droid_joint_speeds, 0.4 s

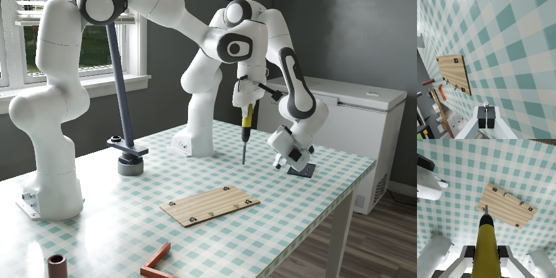R joints 12 13 41 109 -10 61 47, 440 103 308, 0 0 -100, 18 -98 0, 30. L joints -12 20 11 136 42 53 -62, 484 281 80, -28 -59 -76, 34 68 -66, 2. Camera 1085 -1031 635, -55 78 -31, 81 59 5

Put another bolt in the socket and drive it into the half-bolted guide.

[0.00, 0.00, 0.00, 0.00, 0.00, 0.00, 0.00, 1.00, 0.04, 0.04, 0.01, -0.03, 0.18, 0.19, 0.59, 1.00]
